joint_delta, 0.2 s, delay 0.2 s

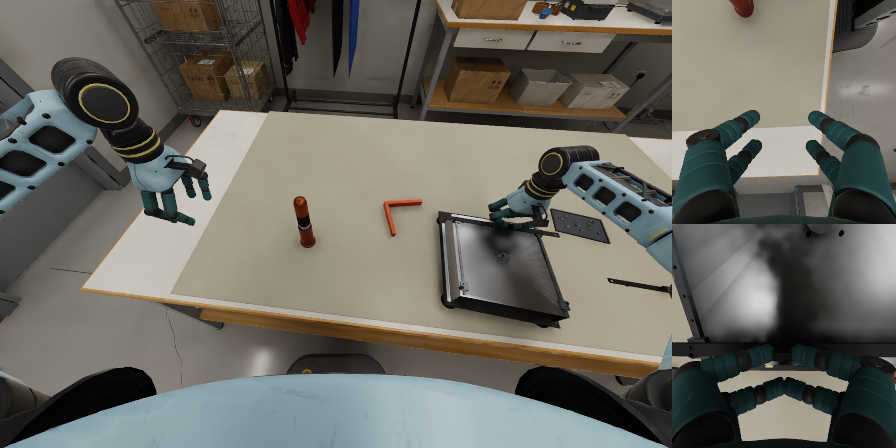R joints 64 66 -73 72 81 -80 -73, 494 -487 79, -1 -2 -100, 21 98 -2, 12, tips 19 -15 108, 19 13 107, -19 5 107, -19 -5 107. L joints 72 69 -58 115 90 -106 33, 422 302 251, 0 1 -100, -98 18 0, 50, tips 19 33 131, 19 -33 131, -19 -33 131, -19 33 131. Torso joints 682. Base. Head 0 55. Camera 126 -2 611, 57 0 -82, 0 -100 0

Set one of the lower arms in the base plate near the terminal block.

R504484501477497498493488t500507496i500489492m500489491r500511490 L500498499497499499499501t500500500i500500500m500500500r500500500 B500500500
